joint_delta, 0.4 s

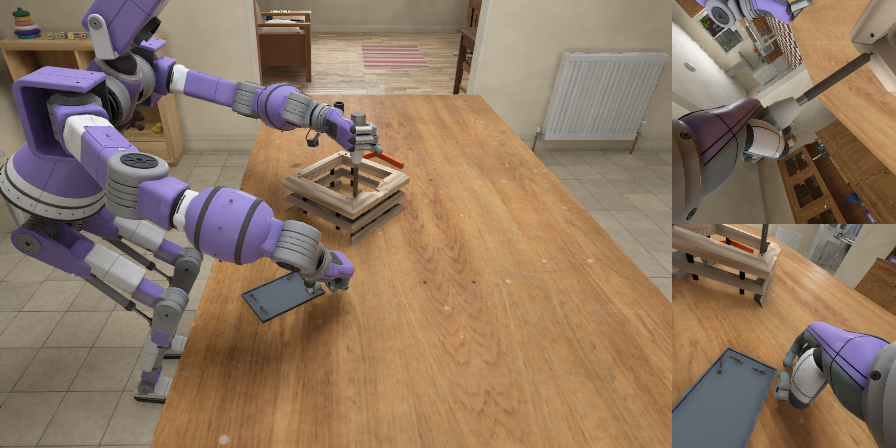R joints 118 55 -101 43 137 -66 -56, 595 -412 26, -18 18 -97, 81 58 -5, 3, tips 17 34 106, 18 61 108, 7 44 74, -10 40 66. L joints 108 -2 -68 68 7 -32 -33, 735 -183 256, 100 2 -6, -2 100 4, 0, tips 35 -64 102, 20 -37 69, 6 -36 68, -9 -32 64. Torso joints 304. Base. Camera 604 -1086 638, 2 83 -56, 100 -2 1

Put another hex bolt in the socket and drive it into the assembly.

R499498500497501499499499t500500500i500500500m500500500r500500500 L492498502496484507504500t500498499i501493489m500490490r499489488
